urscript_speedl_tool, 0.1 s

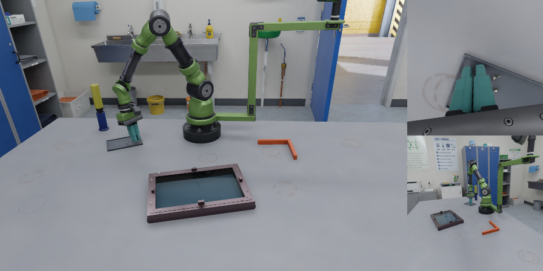R -316 552 1097, 13 99 -11, -62 0 -78, 6. Camera 581, -2 45 89, 100 4 0

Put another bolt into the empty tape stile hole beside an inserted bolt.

speedl(in_tool([0.114, 0.058, -0.027, 0.26, -0.08, -0.38]), a=5)
rq_move(255)
